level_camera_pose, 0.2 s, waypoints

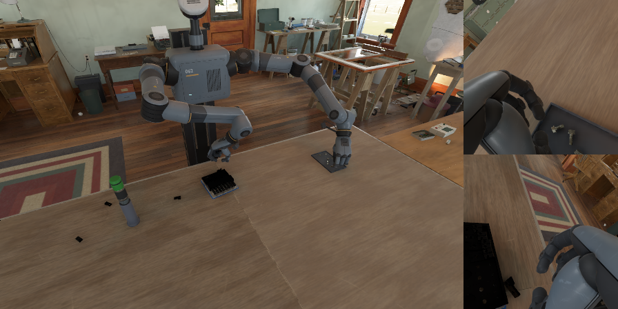R -68 674 842, -1 100 0, -96 -1 29, 8, tips 17 29 108, 25 63 109, 6 44 75, -13 40 67. L 484 698 837, -1 100 0, 12 0 99, 5, tips 17 -31 108, 25 -61 109, 6 -44 75, -13 -40 67. Base. Camera 722, -1 60 80, 100 2 0
R483668460499600500404499529008t500500500i500500500m500500500r500500500 L621675459499600500512500599005t500500500i500500500m500500500r500500500 B500500500

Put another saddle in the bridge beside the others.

R484673460500600501403500524008 L621674459499600500512500599004
